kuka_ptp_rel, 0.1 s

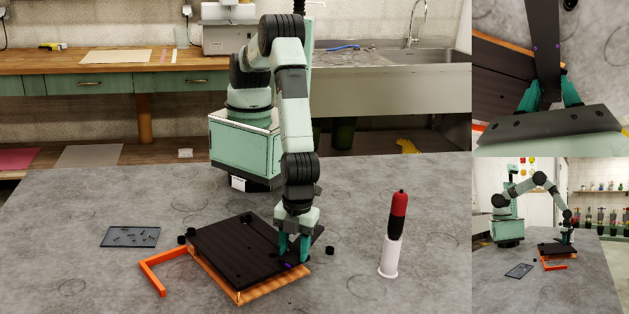R joints -50 59 -1 88 2 33 36, 352 378 65, 0 -1 -100, -22 98 -1, 41. Camera 1141 840 712, -71 -58 -40, -63 78 0

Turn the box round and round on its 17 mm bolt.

PTP_REL {A1 0.57, A2 0.05, A3 0.74, A4 0.00, A5 -0.95, A6 0.14, A7 -2.17}
GRIP(1.0)
